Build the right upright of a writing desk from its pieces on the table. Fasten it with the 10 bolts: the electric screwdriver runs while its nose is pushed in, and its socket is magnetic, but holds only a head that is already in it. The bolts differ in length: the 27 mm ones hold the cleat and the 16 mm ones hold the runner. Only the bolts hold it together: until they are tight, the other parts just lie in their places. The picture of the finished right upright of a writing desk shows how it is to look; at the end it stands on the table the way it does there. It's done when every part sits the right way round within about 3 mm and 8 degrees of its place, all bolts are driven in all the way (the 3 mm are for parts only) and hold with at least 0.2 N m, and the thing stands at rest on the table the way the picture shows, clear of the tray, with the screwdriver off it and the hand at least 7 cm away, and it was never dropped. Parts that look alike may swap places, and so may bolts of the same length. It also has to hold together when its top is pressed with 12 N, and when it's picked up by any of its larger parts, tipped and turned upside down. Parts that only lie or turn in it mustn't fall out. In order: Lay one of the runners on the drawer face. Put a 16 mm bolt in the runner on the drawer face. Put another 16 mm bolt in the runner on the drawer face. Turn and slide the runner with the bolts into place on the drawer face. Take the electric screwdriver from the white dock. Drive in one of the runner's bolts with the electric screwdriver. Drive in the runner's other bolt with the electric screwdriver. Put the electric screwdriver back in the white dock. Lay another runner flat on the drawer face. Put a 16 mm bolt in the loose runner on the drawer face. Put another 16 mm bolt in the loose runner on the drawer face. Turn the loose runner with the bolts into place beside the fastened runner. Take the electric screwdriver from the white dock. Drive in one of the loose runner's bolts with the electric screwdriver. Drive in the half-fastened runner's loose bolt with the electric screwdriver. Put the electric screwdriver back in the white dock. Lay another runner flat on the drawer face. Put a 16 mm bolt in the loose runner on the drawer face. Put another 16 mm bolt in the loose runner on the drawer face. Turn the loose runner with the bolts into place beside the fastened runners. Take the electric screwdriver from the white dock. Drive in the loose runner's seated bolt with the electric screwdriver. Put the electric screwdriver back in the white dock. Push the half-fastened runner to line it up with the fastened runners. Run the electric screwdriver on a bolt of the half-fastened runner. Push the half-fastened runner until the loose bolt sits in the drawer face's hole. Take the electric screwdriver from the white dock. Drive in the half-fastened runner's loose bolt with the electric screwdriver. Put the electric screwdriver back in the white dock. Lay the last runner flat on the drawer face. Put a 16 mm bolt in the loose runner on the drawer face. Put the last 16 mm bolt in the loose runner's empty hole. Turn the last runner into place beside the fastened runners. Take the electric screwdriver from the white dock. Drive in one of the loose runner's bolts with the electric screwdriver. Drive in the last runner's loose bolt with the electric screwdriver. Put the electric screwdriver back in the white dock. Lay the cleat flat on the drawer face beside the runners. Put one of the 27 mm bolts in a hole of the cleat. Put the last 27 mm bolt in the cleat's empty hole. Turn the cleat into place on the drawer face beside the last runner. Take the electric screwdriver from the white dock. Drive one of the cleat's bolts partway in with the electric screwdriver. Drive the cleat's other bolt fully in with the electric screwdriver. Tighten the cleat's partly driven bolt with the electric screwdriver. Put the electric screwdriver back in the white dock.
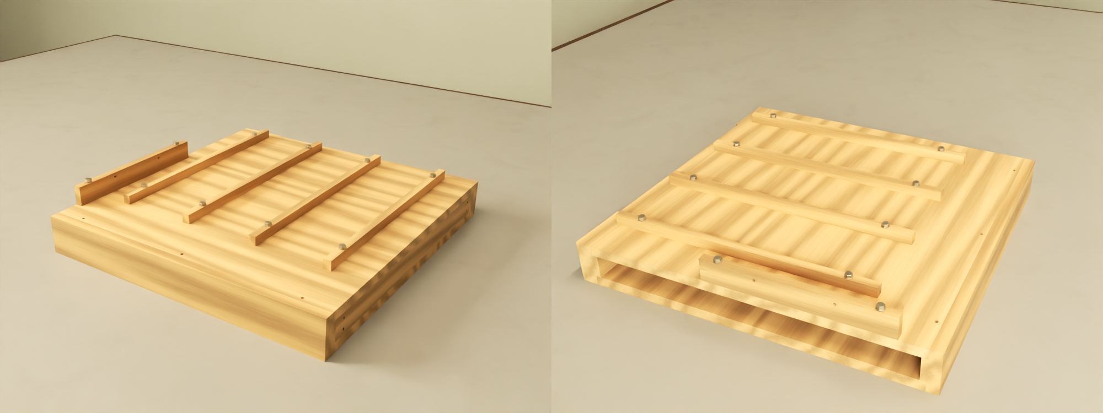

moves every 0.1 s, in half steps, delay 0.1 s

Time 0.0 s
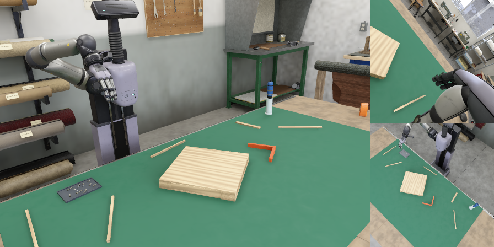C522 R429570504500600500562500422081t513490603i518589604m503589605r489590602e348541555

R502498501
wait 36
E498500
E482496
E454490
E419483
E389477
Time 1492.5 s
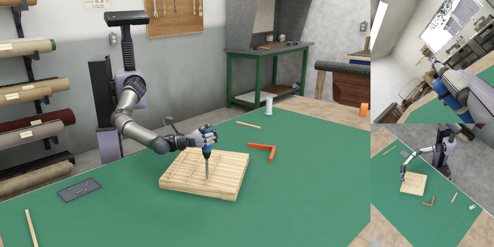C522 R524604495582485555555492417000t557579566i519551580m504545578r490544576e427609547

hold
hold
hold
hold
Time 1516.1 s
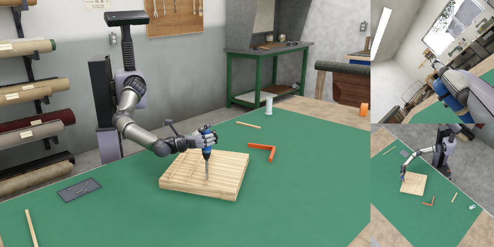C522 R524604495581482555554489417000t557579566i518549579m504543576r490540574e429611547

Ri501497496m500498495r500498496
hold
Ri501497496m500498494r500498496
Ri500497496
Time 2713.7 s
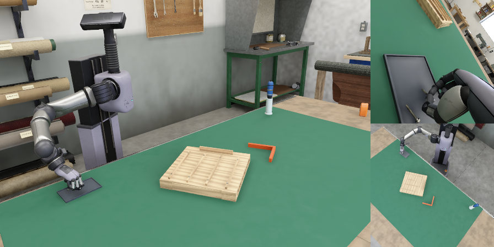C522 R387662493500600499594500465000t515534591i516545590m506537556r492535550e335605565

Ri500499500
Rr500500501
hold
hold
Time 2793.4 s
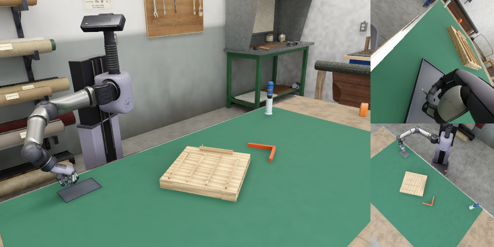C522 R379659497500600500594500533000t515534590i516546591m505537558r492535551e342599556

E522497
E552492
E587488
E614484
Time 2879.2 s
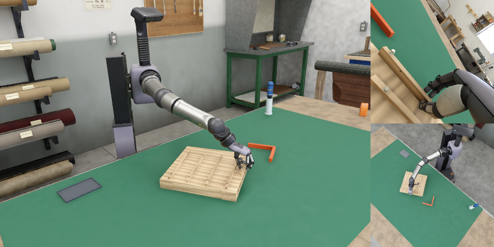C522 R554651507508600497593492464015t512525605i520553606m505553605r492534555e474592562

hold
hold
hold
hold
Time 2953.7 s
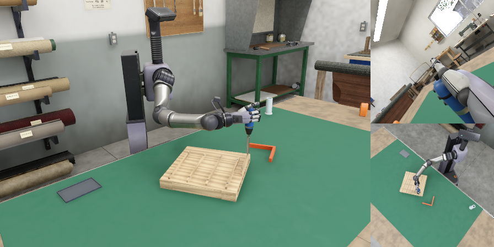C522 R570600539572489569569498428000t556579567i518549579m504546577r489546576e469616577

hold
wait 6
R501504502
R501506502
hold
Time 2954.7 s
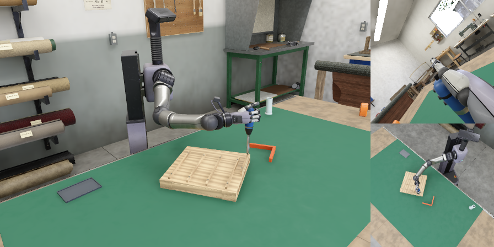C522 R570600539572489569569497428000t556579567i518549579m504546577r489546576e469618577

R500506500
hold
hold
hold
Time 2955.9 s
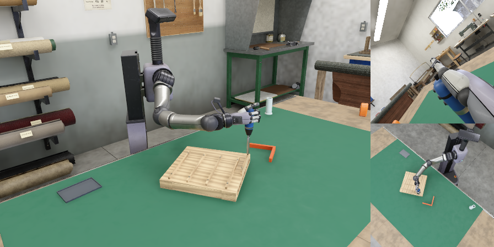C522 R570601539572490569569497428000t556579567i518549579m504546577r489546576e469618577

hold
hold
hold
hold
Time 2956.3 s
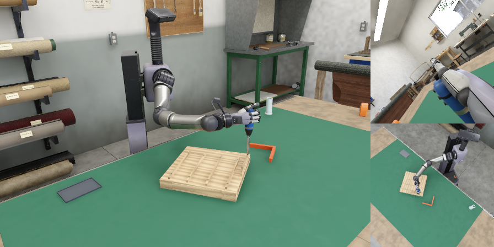C522 R570601539572490569569497428000t556579567i518549579m504546577r489546576e469618577

hold
hold
R500502500
hold
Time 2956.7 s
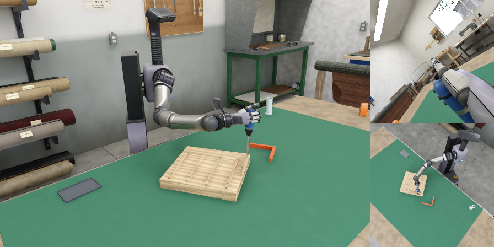C522 R570601539572490569569497428000t556579567i518549579m504546577r489546576e469618577

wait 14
R501504502
hold
hold
hold
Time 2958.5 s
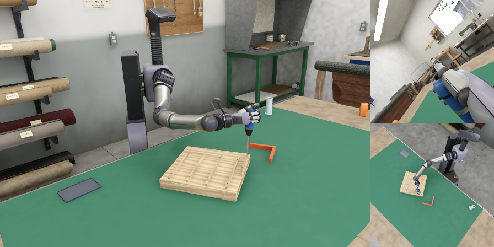C522 R570601539572490569569497428000t556579567i518549579m504546577r489546576e469618577

R500504500
hold
hold
hold
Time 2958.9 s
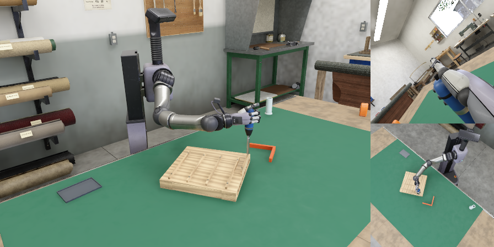C522 R570602539572490569569497428000t556579567i518549579m504546577r489546576e469618577

hold
hold
hold
hold
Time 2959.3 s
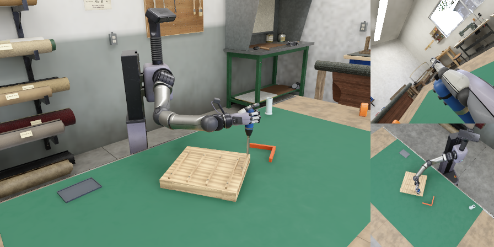C522 R570602539572490569569497428000t556579567i518549579m504546577r489546576e469618577

hold
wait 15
R501500502
R501492502
R501484502e500486500
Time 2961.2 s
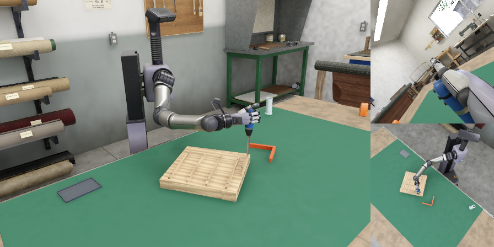C522 R570602539572490569569497428000t556579567i518549579m504546577r489546576e469618577

R501480502
hold
hold
hold
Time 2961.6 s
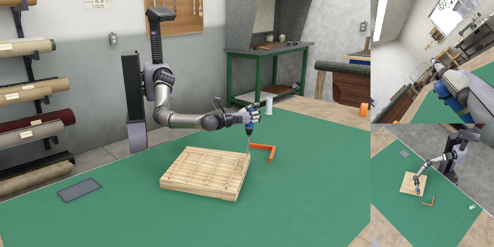C522 R570600538572489569569498428000t556580567i518549579m504546577r489546576e469616577

hold
hold
R499496503
hold
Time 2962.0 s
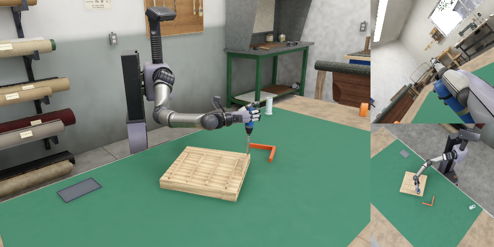C522 R570599538572489569569498428000t556580567i518549579m504546577r489546576e469616577

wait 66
R499494498498502501500
R496488486498508501500
R491480469498516501500
R484480446498526501500
R477484425498536501500
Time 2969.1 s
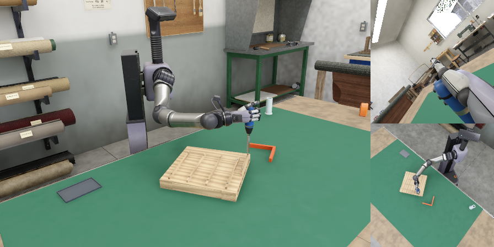C522 R570598536574489566566498425000t556580567i518549579m504546577r489546576e468616576

R476490412498542501500
R474492407498544501500
R474494408498546501500
R474494413499544503500
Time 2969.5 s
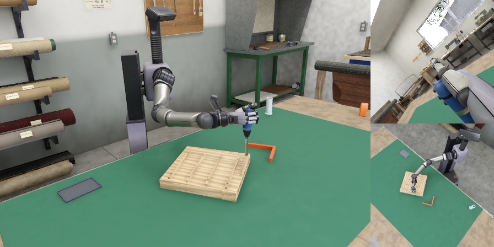C522 R567597523586489550550498413000t556580567i518549579m504546577r489546576e467614576

R477496425499538503500
R481494438500530500500
R488494453500522500500
R492496468500516500500
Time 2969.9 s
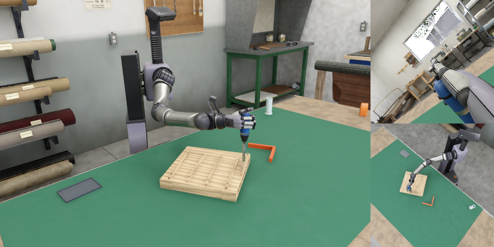C522 R563596509595490531531498405000t555580567i518549579m504546577r489546576e467612575

R496494482498510501500
R497496493
hold
hold
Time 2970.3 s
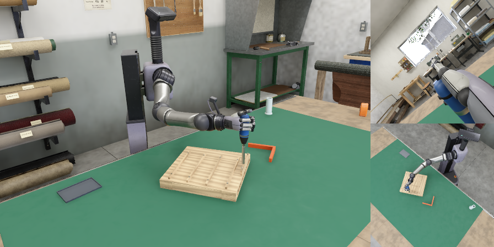C522 R562596504596490524524498403000t555580567i518549579m504546577r489546576e469612575

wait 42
R495500502500500500500
R486506502500500496500
R483512501499500494500
R486514502
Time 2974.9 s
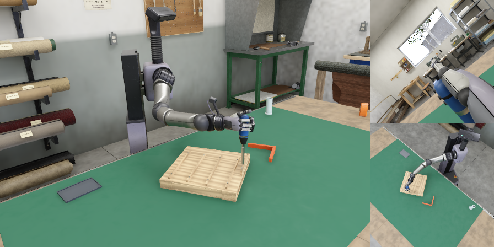C522 R562597504597489524524497403000t555580567i518549579m504546577r489546576e468612575

R491512504498500496500
hold
Rm500499498
hold
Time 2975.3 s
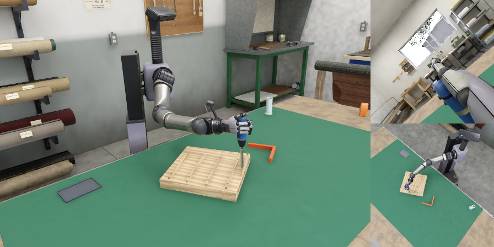C522 R560599504596486524523496403000t555580567i518549579m504546577r489546576e468615576

hold
Ri501498498
hold
Rr501499498
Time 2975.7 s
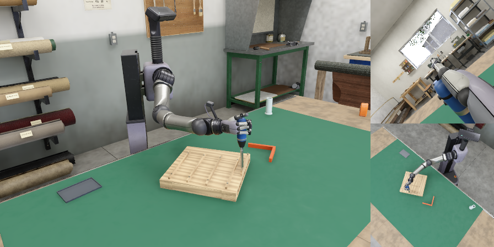C522 R560599504596486524524496403000t555580567i518548579m504545577r489545576e468616576

hold
hold
Rm500499498
hold
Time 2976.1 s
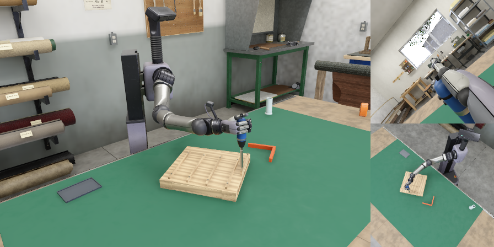C522 R560599504596486524523496403000t555580567i519548578m504545577r491545575e468616576

hold
Rm500499497r499499498
hold
hold
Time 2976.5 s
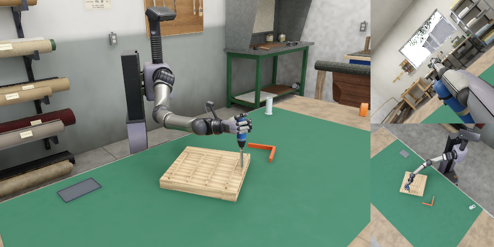C522 R560599504596486524523496403000t555580567i519548578m504545577r490545575e468616576

hold
R501496502
hold
hold
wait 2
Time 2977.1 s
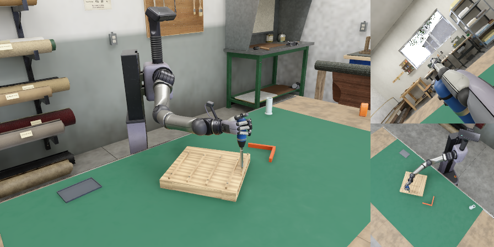C522 R560599504596486524523496403000t555580567i519548578m504545577r489544575e469615576

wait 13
R501498502
R500498500
hold
hold
hold
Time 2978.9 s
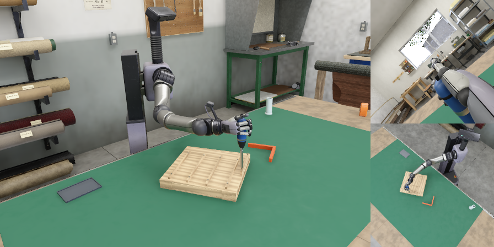C522 R560599503596486524523496403000t555580567i519548578m504545577r489544575e469615576

hold
hold
hold
hold
hold
hold
hold
hold
hold
hold
hold
hold
hold
hold
hold
hold
R501496502
hold
hold
hold
hold
hold
R500496504
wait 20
R499498503
hold
hold
hold
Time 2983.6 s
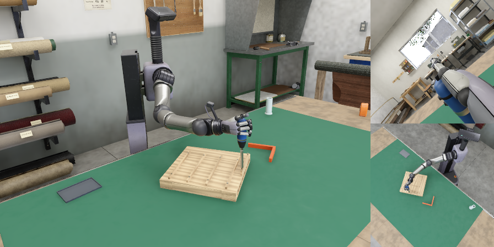C522 R560600503596486524523496403000t555580567i519548578m504545577r489544575e469615576

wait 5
R500498504
hold
hold
hold
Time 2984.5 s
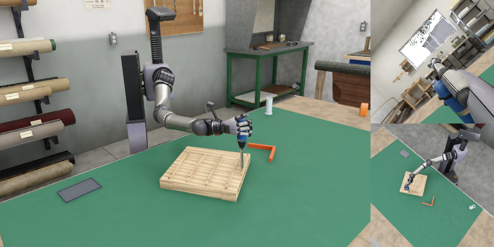C522 R560600503596486524523496403000t555580567i519548578m504545577r489544575e469615576

hold
hold
hold
hold
hold
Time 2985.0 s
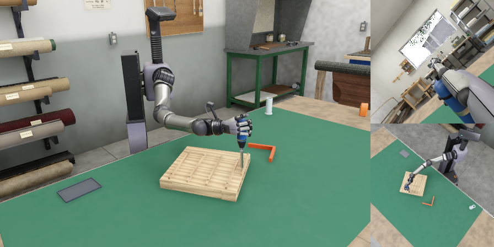C522 R560600503596486524523496403000t555580567i519548578m504545577r489544575e469615576

hold
hold
hold
hold
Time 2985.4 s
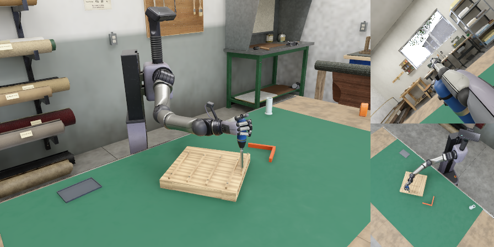C522 R560600503596486524523496403000t555580567i519548578m504545577r489544575e469615576

hold
hold
hold
hold
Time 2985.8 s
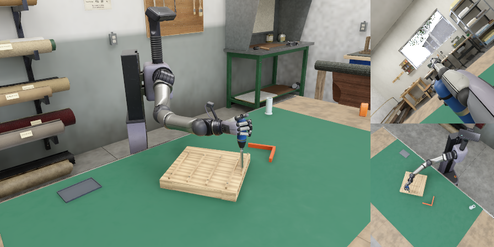C522 R560600503596486524523496403000t555580567i519548578m504545577r489544575e469615576

hold
R501498502
hold
R501500502
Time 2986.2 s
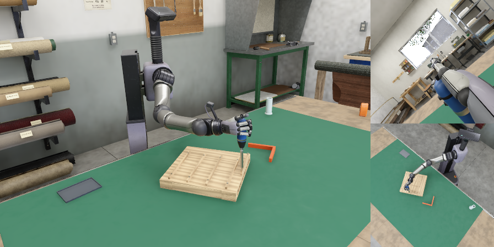C522 R560600503596486524523496403000t555580567i519548578m504545577r489544575e469615576

hold
hold
hold
hold
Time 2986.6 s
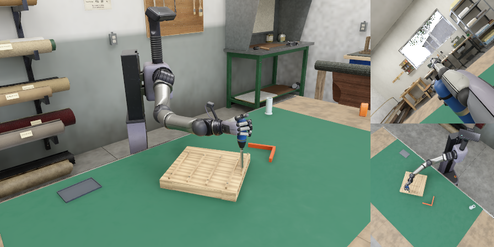C522 R560600503596487524523496403000t555580567i519548578m504545577r489544575e470615576

hold
hold
hold
hold
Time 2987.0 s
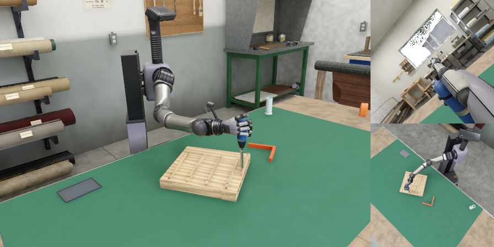C522 R560600503596487524524496403000t555580567i519548578m504545577r489544575e470615576

hold
hold
hold
hold
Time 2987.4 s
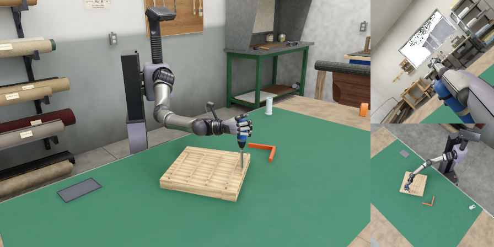C522 R560600503596487524523496403000t555580567i519548578m504545577r489544575e470615576

hold
hold
hold
hold
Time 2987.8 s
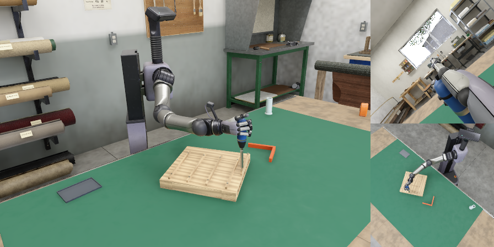C522 R560600503596487524523496403000t555580567i519548578m504545577r489544575e470615576

hold
hold
hold
hold
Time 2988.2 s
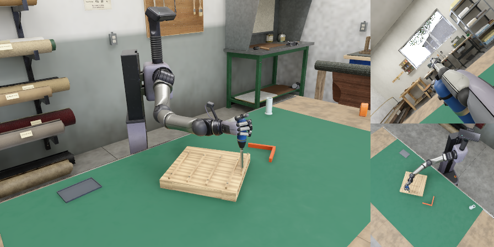C522 R560600503596487524523496403000t555580567i519548578m504545577r489544575e470615576

hold
hold
hold
hold
